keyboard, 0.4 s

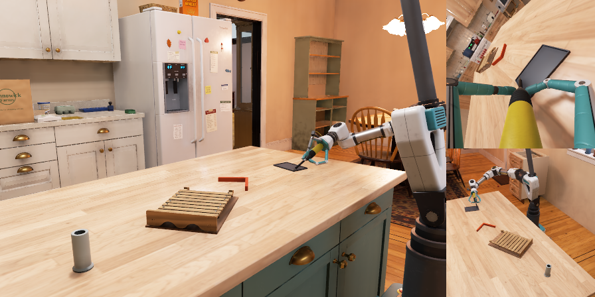R 396 408 1670, -76 44 -48, 30 89 34, 19, tips 0 -15 166, 14 9 166, -14 9 166. Base. Camera 446, 0 20 98, 100 1 0

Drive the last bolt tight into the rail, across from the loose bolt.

> f4 x15 middle 0 -1 -1
